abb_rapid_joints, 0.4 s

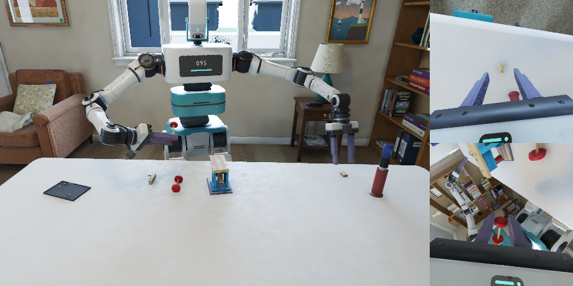R joints 39 54 -47 82 -44 90 37, 386 -177 162, -33 89 -30, -55 -44 -71, 34. L joints 57 66 -63 69 -101 63 0, 560 531 62, 34 -1 -94, 1 100 0, 64. Torso joints 353. Base. Camera 1511 -280 642, -89 22 -40, 24 97 0
T_ROB_R: MoveAbsJ [39.0,54.2,-46.6,82.2,-44.3,90.3,36.7], vmax, fine, tool0;
T_ROB_R: g_MoveTo 33.6;
T_ROB_L: MoveAbsJ [57.2,65.9,-62.5,68.9,-100.7,62.7,0.2], vmax, fine, tool0;
T_ROB_L: g_MoveTo 64.3;
Set_torso [352.7];
Set_base [0.0,0.0,0.0];

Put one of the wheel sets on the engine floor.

T_ROB_R: MoveAbsJ [57.7,42.3,-60.3,77.0,-53.2,93.9,81.6], vmax, fine, tool0;
T_ROB_R: g_MoveTo 0.1;
T_ROB_L: MoveAbsJ [57.2,65.9,-62.5,68.9,-100.6,62.7,0.1], vmax, fine, tool0;
Set_base [0.1,-0.1,0.0];
